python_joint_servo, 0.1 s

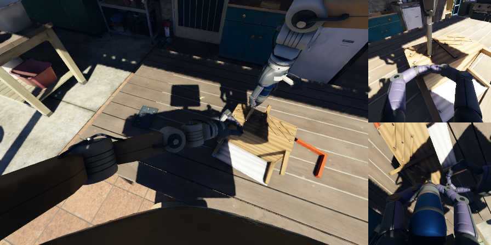R joints 114 20 -128 77 -67 27 26, 470 -267 272, -1 0 -100, -50 87 0, 22, tips 0 -20 145, 0 18 146. L joints 44 -8 -81 61 -2 -15 136, 444 -216 176, 47 -80 -38, -86 -50 0, 0, tips 0 7 129, 0 -4 130. Torso joints 583. Base. Head 0 55. Camera 90 -2 682, 57 0 -82, 0 -100 0
right.servo_j([1.982, 0.355, -2.226, 1.352, -1.161, 0.475, 0.446])
right.gripper.move(0.022)
right.move_thumb(0.000, -0.020, 0.145)
right.move_index(0.000, 0.018, 0.146)
left.servo_j([0.774, -0.142, -1.418, 1.058, -0.034, -0.263, 2.369])
left.gripper.move(0.000)
left.move_thumb(0.000, 0.007, 0.129)
left.move_index(0.000, -0.004, 0.130)
torso.move(0.583)
base.move(0.000, 0.000, 0.000)
head.move(0.000, 0.959)

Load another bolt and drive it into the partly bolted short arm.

right.servo_j([1.980, 0.359, -2.224, 1.356, -1.158, 0.470, 0.448])
right.gripper.move(0.008)
right.move_thumb(0.000, 0.001, 0.135)
right.move_index(0.000, -0.011, 0.131)
left.servo_j([0.774, -0.142, -1.417, 1.056, -0.035, -0.262, 2.370])
left.move_thumb(0.000, 0.004, 0.128)
left.move_index(0.000, 0.000, 0.128)
base.move(0.000, 0.000, 0.001)
